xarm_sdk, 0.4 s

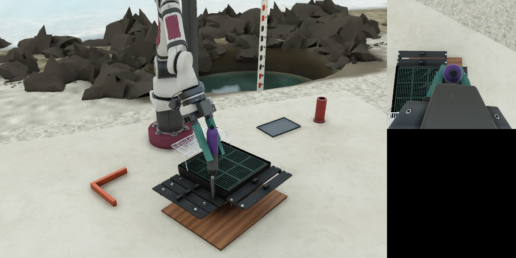R 505 -3 225, 46 21 -86, 40 -92 -1, 29. Camera 1349 -300 773, -85 24 -47, 29 96 -3
arm.set_servo_cartesian([505.0, -2.9, 224.6, -179.6, -30.3, 23.3])
arm.set_gripper_position(310)

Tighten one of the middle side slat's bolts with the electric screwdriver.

arm.set_servo_cartesian([505.0, -2.7, 226.9, -180.1, -30.2, 23.6])
arm.set_gripper_position(4)
